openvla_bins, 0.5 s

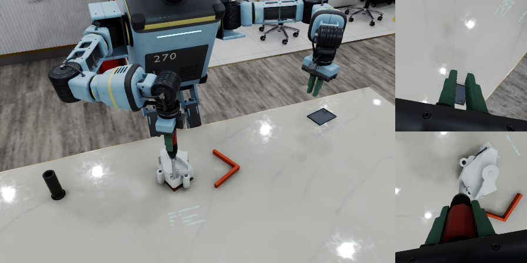R -83 36 972, 0 74 67, 20 -66 73, 33. L 421 -148 1133, -1 75 66, -61 -53 59, 15. Camera 910, 0 -75 -67

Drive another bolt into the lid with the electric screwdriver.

128 125 124 128 128 128 47 128 128 128 128 128 128 34
